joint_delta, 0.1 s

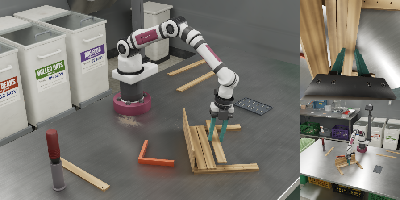R joints 2 56 69 -27 70 28, 486 -44 51, -10 -10 -99, 70 70 -14, 30. Camera 1293 -1259 952, -61 65 -45, 74 67 -3

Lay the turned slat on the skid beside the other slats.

R501503507505484504495
